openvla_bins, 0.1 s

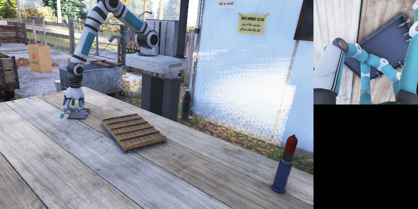R -477 40 1301, -15 93 33, 99 12 11, 2, tips 0 -7 132, 102 -33 138, 6 5 133, -7 8 134, -107 -35 135. Base. Camera 1293, 5 -94 -34

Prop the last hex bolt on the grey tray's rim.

132 126 126 127 160 138 0 128 128 128 128 128 128 128 128 128 128 128 128 128 128 129 128 128 128
